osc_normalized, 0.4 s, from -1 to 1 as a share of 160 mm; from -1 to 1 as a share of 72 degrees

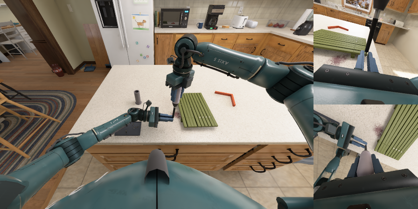R 471 -90 246, 0 1 -100, 62 -79 0, 33. L 471 -79 87, -3 -99 -13, -100 3 0, 10. Base. Head 0 45. Camera 111 0 556, 71 0 -71, 0 -100 0

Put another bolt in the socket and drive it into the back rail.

[-0.002, -0.021, 0.121, -0.001, 0.000, -0.007, 0.99, 0.001, 0.024, 0.005, 0.000, 0.000, 0.000, 0.82, 0.000, 0.000, 0.000, 0.000, 0.000]
